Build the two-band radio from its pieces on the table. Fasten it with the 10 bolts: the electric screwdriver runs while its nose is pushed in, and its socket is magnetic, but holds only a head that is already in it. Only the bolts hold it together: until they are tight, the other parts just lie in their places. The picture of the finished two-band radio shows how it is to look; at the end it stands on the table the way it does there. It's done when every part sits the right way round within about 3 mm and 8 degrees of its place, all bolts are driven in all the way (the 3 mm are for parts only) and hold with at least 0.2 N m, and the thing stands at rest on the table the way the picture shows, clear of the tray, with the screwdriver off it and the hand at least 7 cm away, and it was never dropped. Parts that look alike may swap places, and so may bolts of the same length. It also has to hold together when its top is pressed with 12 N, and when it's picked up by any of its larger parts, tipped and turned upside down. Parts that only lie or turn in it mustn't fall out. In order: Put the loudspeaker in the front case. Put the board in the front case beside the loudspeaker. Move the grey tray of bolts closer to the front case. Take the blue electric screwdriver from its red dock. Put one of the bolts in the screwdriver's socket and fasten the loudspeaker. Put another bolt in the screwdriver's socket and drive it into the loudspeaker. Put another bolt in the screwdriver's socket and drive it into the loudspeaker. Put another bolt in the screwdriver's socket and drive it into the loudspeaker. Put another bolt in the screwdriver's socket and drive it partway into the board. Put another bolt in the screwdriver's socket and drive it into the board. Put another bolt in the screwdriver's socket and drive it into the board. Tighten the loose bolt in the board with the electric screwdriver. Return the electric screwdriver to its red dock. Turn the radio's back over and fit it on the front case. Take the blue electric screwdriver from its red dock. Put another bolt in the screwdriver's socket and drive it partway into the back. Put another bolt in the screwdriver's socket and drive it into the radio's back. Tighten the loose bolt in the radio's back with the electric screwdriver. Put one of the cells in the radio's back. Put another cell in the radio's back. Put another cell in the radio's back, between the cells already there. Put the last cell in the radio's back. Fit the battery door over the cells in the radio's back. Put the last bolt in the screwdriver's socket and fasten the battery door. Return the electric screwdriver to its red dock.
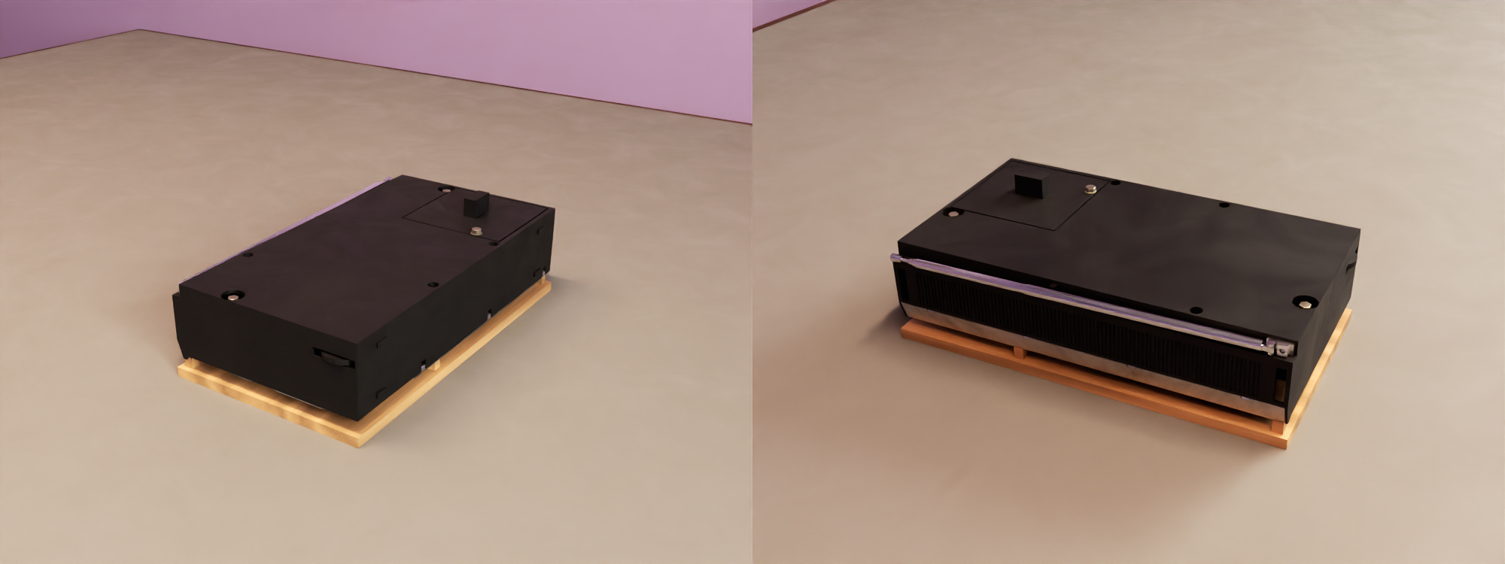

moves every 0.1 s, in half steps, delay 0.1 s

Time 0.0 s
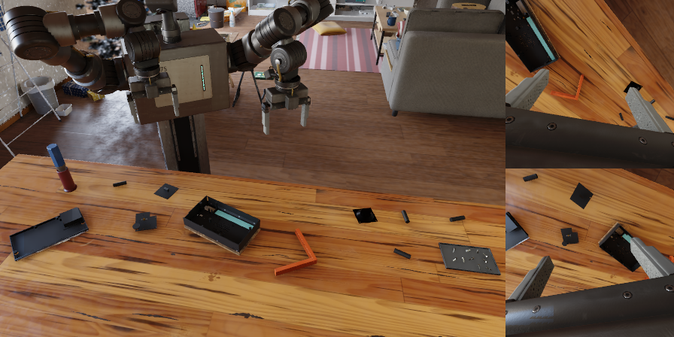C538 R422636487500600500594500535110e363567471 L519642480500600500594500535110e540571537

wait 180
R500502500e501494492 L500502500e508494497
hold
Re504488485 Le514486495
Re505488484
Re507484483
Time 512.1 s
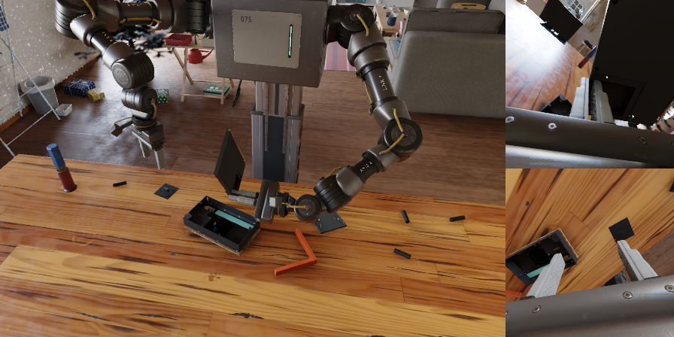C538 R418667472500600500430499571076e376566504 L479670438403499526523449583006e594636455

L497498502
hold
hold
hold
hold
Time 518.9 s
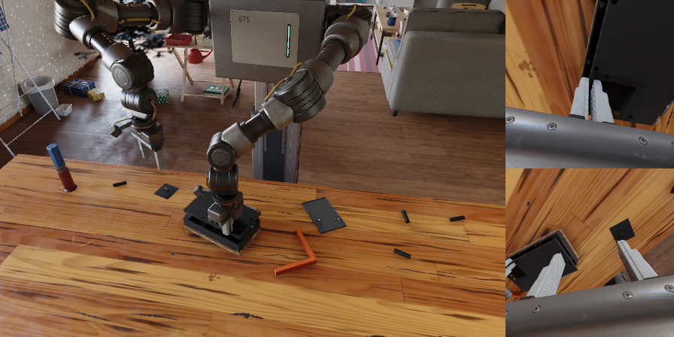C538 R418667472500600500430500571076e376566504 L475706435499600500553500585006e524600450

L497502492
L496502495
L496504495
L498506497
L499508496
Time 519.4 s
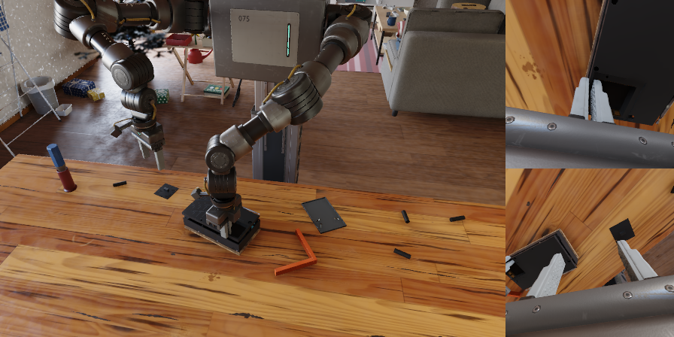C538 R418667472500600500430500571076e376566503 L474707433499600500553500585006e523603452

L499508498
L500508500
L500506503
L500506503
L500506500
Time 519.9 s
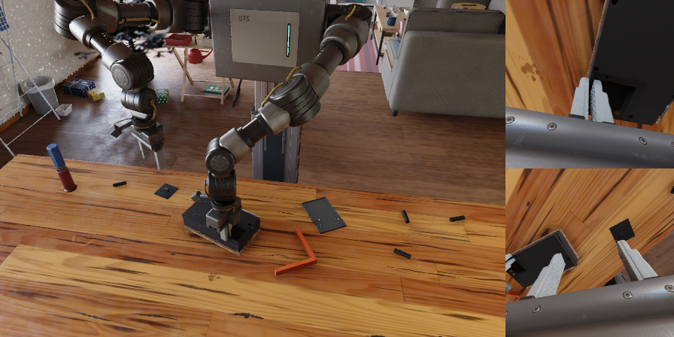C538 R418667472500600500430500571076e376565503 L473709433499600500553501585006e522605453

L500506500
hold
hold
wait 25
L501496502
L501498502
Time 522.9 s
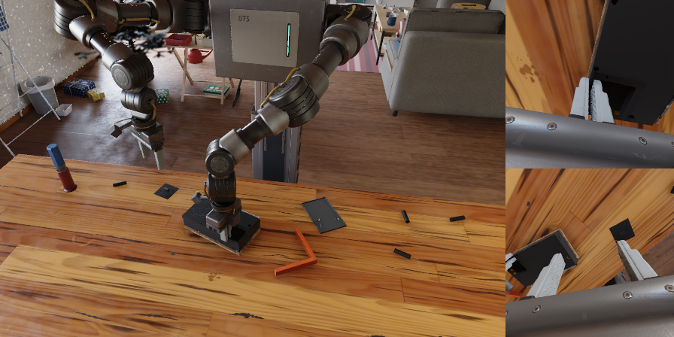C538 R418667472500600500430500571076e376565503 L473710433499600500553501585006e522605453

hold
L501502502501502502500
hold
hold
L500500500500500500500
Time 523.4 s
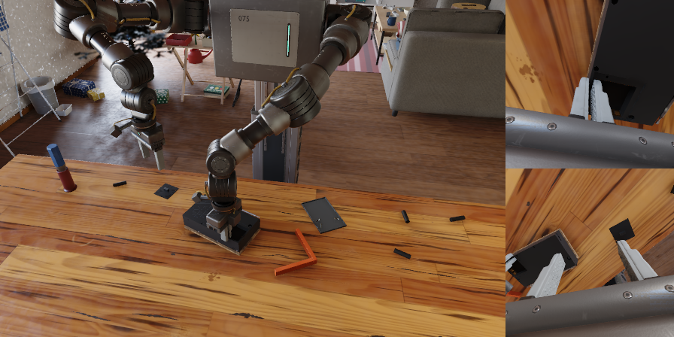C538 R418667472500600500430500571076e376565503 L474710433498600500554501584006e522605453

hold
hold
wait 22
L501500502500500500514
L501500502500500500513
hold
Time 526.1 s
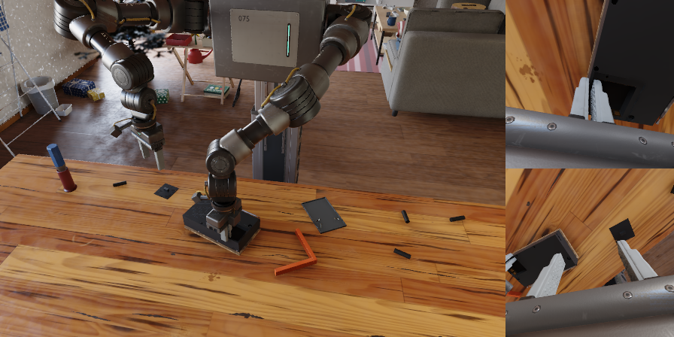C538 R418667472500600500430500571076e376565503 L474710433499600500554501584006e522605453

hold
hold
hold
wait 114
L500498500
R492500503500506500500 L500490500
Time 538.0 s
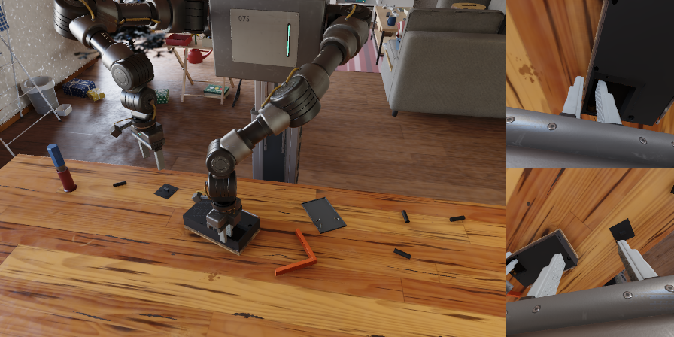C538 R418667472500600500430500571076e376565503 L474710433498600500554501584019e522605453

R482498506500516500500 L500478500
R457496516500536500500 L508456501
R434496525500556500500 L521434502
R413494533500572500500 L551432502
R400492536500580500496 L582448504
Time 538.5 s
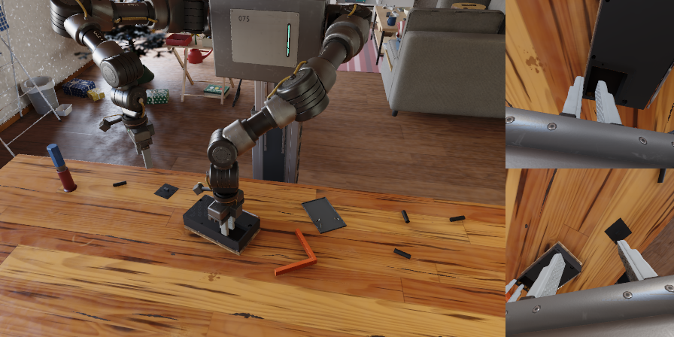C538 R408666476500600500453500588076e371566510 L476700433498600500554501584019e526599449

R394492535500584500500 L607468504
R396494534500584500491e455506587 L615478505
R396494534500586500500 L621486506
R397490535500586500496 L618486506
R395490539500586500500 L617486504500500497500
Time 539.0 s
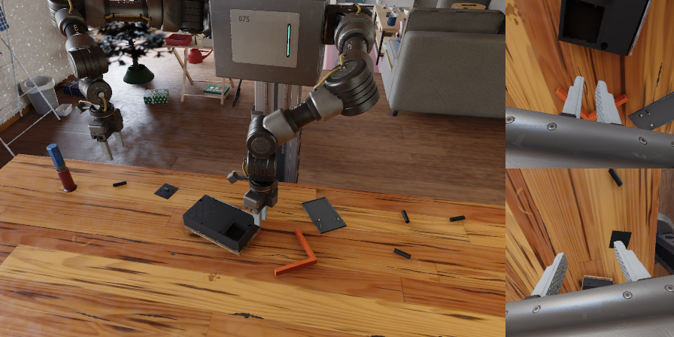C538 R382665485501600500524500597063e358568532 L503693435498600500554501584019e552589439

R395490539500584500495 L614486504
R398490537501582502500e485508561 L614486507
R398490532501584502500 L614486507
R398492532501584502500 L611488506
R399494534500584500500 L605490505500500497500
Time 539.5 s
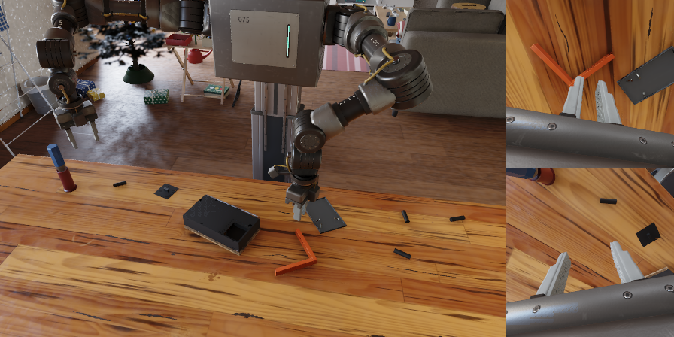C538 R356662494501600500583499555058e353572549 L531689436499600500554501584019e579584437

R395494536500584500500 L584490503
R392494539500582500500e496504522 L558492502
R392498539501568502500 L531496502
R396502534501550502500 L513498501
R416520527501530502500
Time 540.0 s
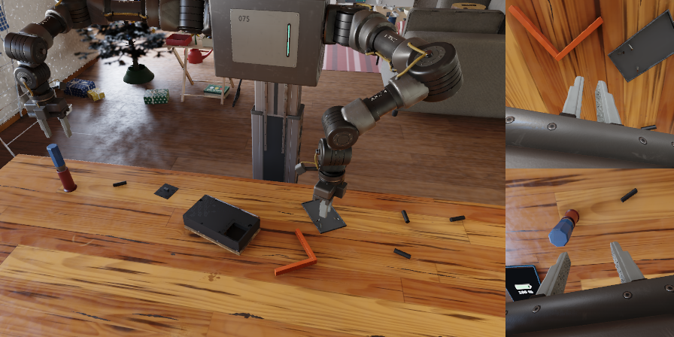C538 R330661503501600500600499492058e352574557 L547687437500600499554500584019e596582440

R444538518500512503500
R471548511500502503500
R488542504 L500500500
R497528500
hold
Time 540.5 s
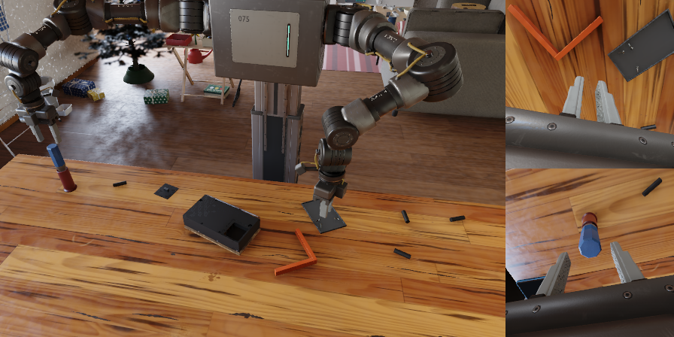C538 R320670507501600500598499483058e352578554 L547687437500600500554500584019e596582440

hold
hold
hold
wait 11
R500502500
R500514500
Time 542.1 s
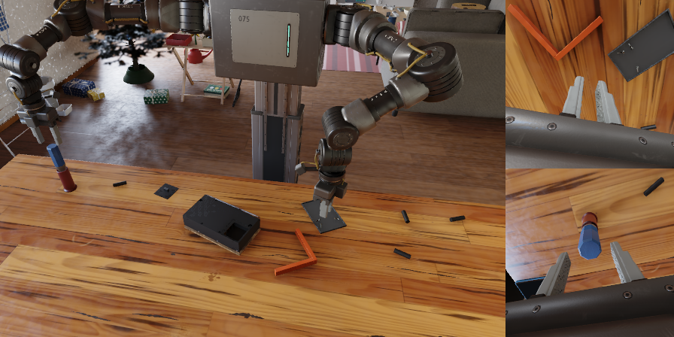C538 R320671507500600500599500483058e352579554 L547687437500600500554500584019e596582440

R500530500
R500550500e500532490
R499562498 Le503506500
R499564498
R499556496
